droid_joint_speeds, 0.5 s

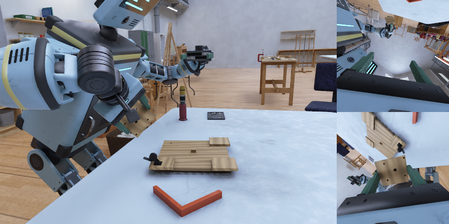R joints 99 93 -65 122 -43 71 53, 368 -309 214, 0 75 -66, -52 -56 -64, 73. L joints 73 65 -27 118 153 -54 -60, 428 179 349, 0 -100 -1, 100 0 0, 100. Torso joints 354. Base. Camera 647 -889 385, -30 92 -24, 95 30 -4

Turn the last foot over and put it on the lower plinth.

[0.19, -0.44, -0.09, 0.20, 0.02, -0.51, 0.13, 0.42, 0.00, 0.00, 0.00, 0.00, 0.00, 0.00, 0.00, 0.09, 0.001, 0.000, 0.000, 0.000]
